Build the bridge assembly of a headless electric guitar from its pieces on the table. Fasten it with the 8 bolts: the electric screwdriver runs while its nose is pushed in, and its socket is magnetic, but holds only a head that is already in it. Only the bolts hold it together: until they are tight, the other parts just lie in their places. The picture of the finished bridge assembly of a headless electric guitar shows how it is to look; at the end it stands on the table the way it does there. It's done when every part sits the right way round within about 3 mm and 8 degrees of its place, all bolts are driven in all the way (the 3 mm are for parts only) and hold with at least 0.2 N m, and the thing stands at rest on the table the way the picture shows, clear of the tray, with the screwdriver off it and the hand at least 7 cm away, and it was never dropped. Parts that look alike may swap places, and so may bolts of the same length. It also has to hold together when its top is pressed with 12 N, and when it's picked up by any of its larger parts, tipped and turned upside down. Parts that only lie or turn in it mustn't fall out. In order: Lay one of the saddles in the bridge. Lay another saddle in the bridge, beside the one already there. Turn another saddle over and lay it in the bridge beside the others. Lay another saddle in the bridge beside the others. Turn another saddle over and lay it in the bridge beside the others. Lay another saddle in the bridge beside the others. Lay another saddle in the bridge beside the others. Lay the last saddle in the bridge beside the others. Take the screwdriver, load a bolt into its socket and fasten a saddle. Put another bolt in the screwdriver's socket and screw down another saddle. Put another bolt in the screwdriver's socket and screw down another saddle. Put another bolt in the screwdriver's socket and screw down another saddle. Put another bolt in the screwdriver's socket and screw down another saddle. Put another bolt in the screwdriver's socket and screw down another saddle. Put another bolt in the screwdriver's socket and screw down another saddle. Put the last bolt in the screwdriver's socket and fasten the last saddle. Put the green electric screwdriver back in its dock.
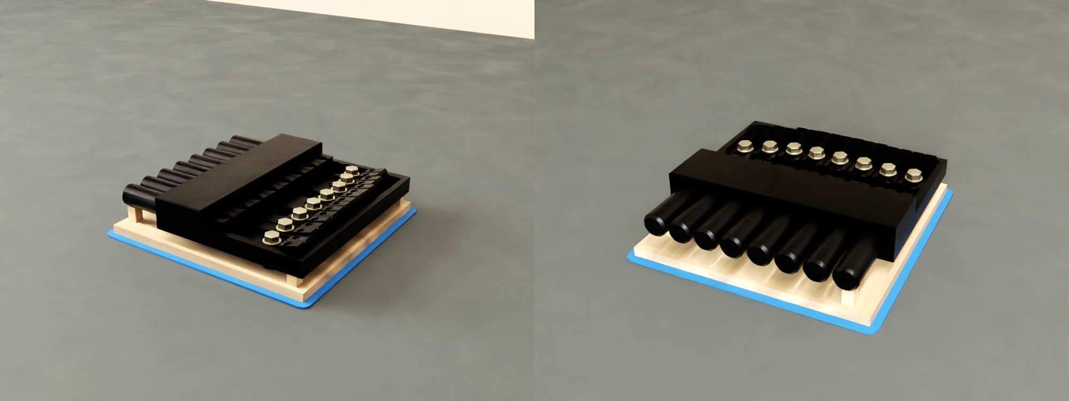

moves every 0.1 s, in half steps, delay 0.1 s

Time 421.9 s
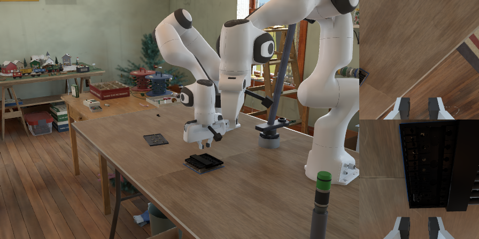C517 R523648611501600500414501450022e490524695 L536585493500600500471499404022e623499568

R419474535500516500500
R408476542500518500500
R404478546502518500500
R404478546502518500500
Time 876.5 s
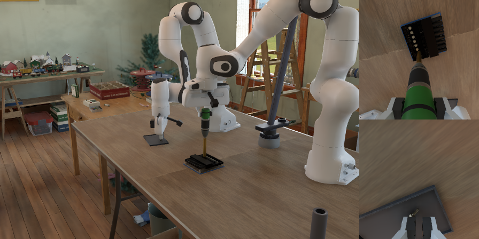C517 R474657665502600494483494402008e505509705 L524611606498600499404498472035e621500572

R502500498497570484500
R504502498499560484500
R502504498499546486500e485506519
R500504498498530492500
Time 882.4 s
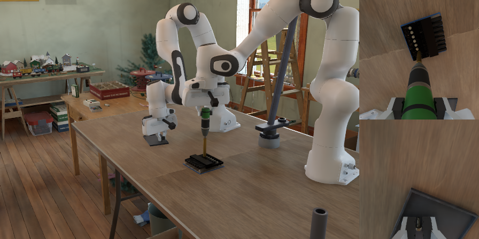C517 R475660665512598487426500433008e500511710 L524610606498600499404498472035e622500572

R500506500 L479454487
L465444481
R500502500 L453438472
R500500500500500500492 L443434466
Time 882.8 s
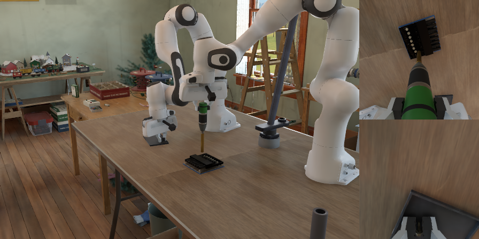C517 R475661665512598487426500432008e499513709 L520603604498600499404498472035e623499572

R500500500 L436432459
L434432461
L434432459
L434432459500498500500
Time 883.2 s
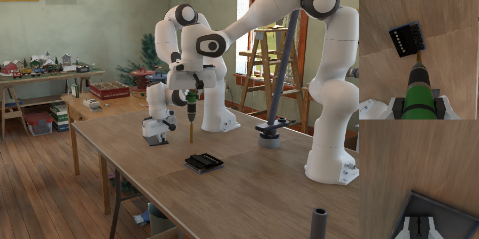C517 R475661665512598487426500432003e499513709 L508589596498600500404498472035e619500570

L434432459
L434432461500500500500
L436436459
L440442462500500500500
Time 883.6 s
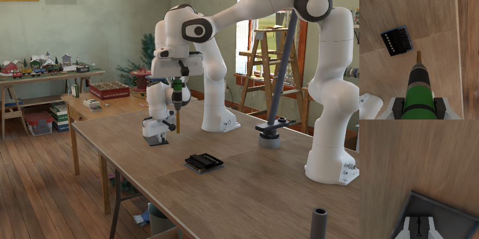C517 R475661665512599487426500432003e499513709 L494575587499600500404499472035e611502567

L449454470
L463468478
L477484487
L486496493
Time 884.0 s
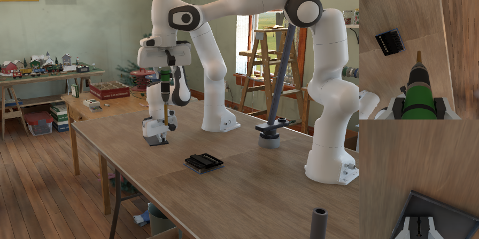C517 R475661665512599487426500432003e499513709 L483565581499600500404499472035e602506565

hold
hold
hold
L500498500
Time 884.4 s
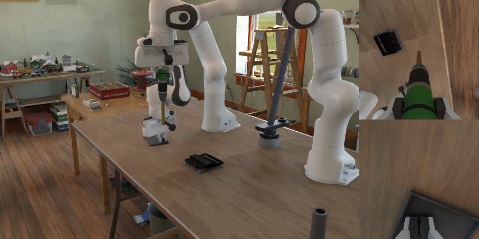C517 R475661665512598487426500432003e499513709 L481565580499600500404499472035e601507565

Re515494471
hold
hold
L500498500
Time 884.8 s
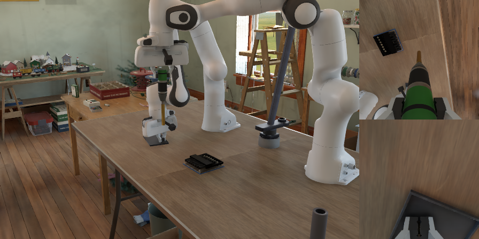C517 R475661665512598487426500432003e500512706 L481565580499600500404499472035e601507565

hold
hold
hold
hold
hold
L500498500
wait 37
R500498500
R500494500
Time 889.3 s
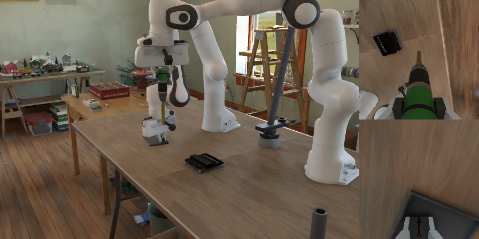C517 R475661665512598487426500432003e500512705 L481565580499600500404499472035e601507565

R500486498500498500500
R500476496498494500500
R500462488494486500500
R503448476488476500500
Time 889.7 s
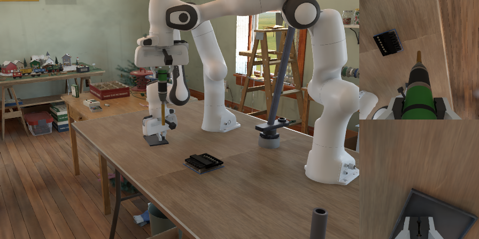C517 R475659664512598487428499431003e503510706 L481565580499600500404499472035e601507565

R502436462482464501500
R498430446474450503500
R499428432468440505500e543480522
R501428426466436507500
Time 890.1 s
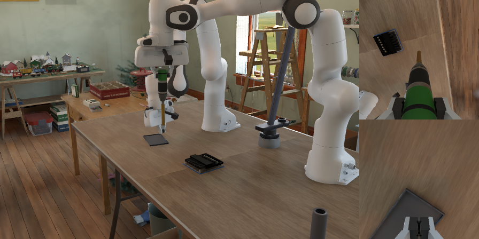C517 R475646657514597479448489415003e513504713 L481565580499600500404499472035e601507565

R505434426464436509500e513494535
R505442426461438512500
R503450426459438516500
R503458426459438518500
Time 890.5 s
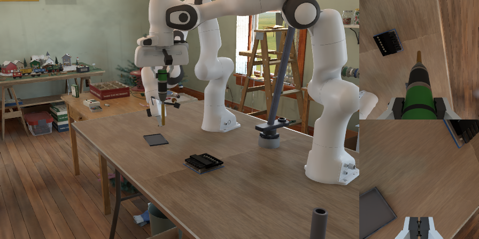C517 R476633642521591463493464407003e516503719 L481565580499600500404499472035e601507565

R503466428457440522500
R503470430457444524500
R505472430455446526500
R505474428455446530500
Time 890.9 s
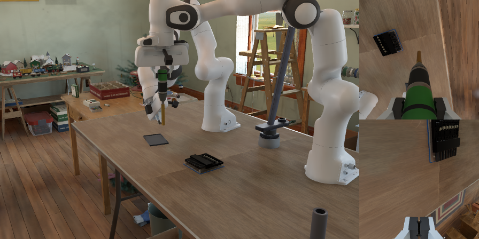C517 R477625627527581448539442429003e502511731 L481565580499600499404499472035e601507565

R507476428455448532500
R505474430453452534500
R505476432452454536500
R505486432450456538500
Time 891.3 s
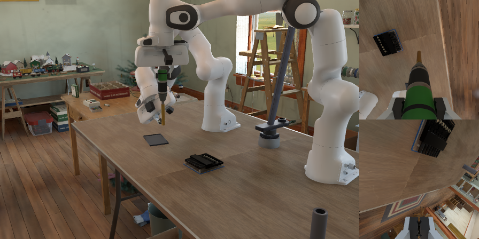C517 R478619612533569435574439472003e487525737 L481565580499600499404499472035e601507565

R505498430450460540500
R505508430450464540500
R507512430452466542500
R507516430454470540500
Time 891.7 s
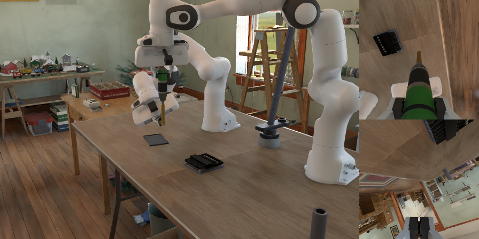C517 R479618597537554424591462517003e473545736 L481565580499600499404499472035e601507565

R507514436461478534500
R508508446469484525500
R508502458479490517500
R505500474490496508500
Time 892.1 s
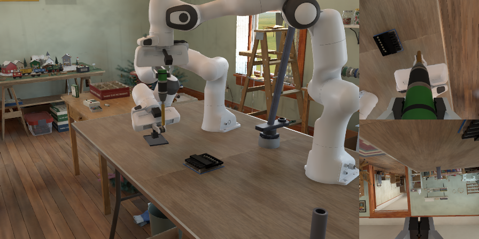C517 R480621584539541418591495541003e465565730 L481565580499600499404499472035e601507565

R503498486
hold
hold
hold
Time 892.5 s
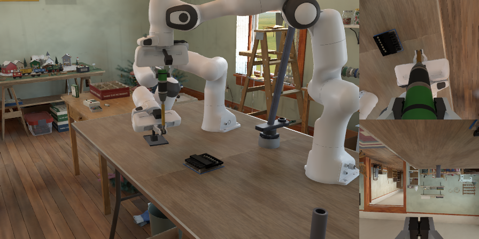C517 R481621580540539417590500543003e464568727 L481565580499600500404499472035e601507565

hold
R500500500500500502500
hold
R502498500500500500500
hold
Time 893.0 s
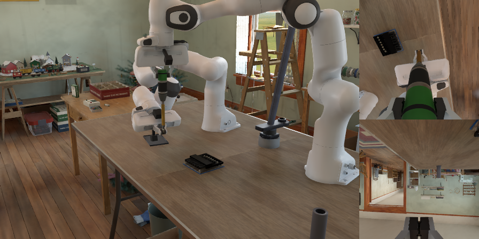C517 R481621580539539417590501543003e464567727 L481565580499600500404499472035e601507565

R500500500
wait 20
R500498500500498500500
R502498498502494500500
R502496498502488502500
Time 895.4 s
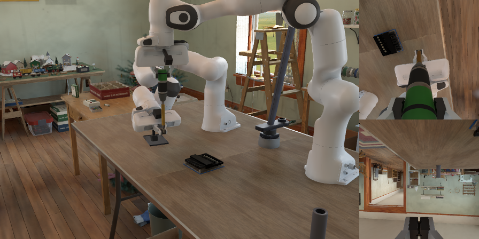C517 R481621580540539417590500543003e464568727 L481565580499600500404499472035e601507565

R500496498502482502500
R498496500502478502500
R498496500502476500500
R498496500500476500500
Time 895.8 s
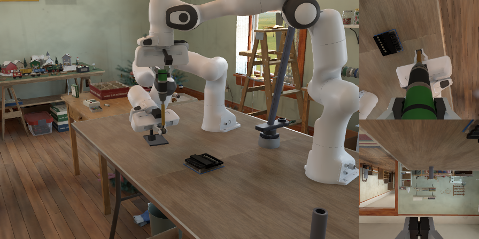C517 R481620580549541423584501554003e464568727 L481565580499600500404499472035e601507565

R498496500498478500500
R500496500498478498500
R500498500498478498500
R498496500498478498500
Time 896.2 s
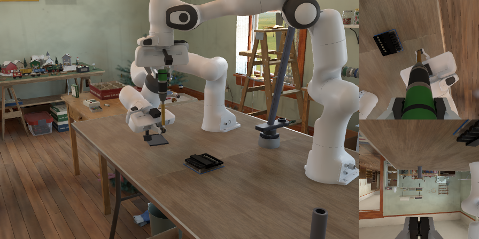C517 R481619580561540432574501567003e464572726 L481565580499600499404499472035e601507565

R498494500498480498500
R498492500498482498500
R500490500500486498500
R500488500500488500500
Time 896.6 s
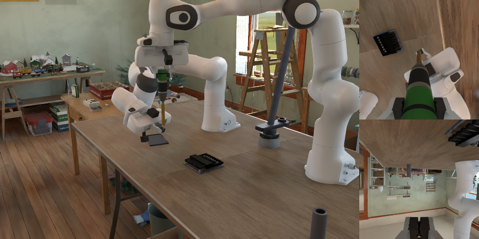C517 R481618580571539442563501578003e463575724 L481565580499600499404499472035e601507565

R500490500500488500500
R498492500500488500500
R500494500500488500500
R500494500500488500500
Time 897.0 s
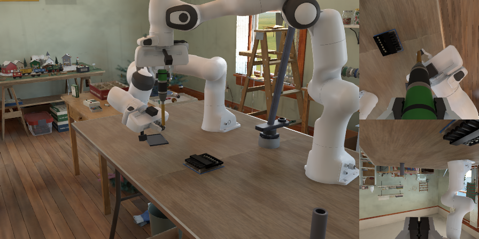C517 R481616580577538449556501583003e463574721 L481565580499600500404499472035e601507565

R500494500500492500500
R500496500500496500500
hold
hold
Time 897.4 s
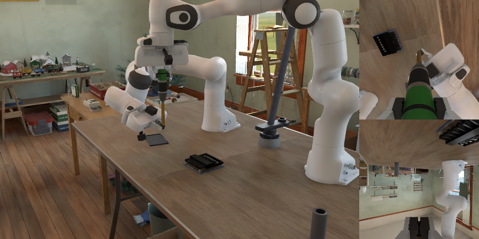C517 R481615580580539453550501586003e463574719 L481565580499600500404499472035e601507565

hold
hold
Re500486496
hold
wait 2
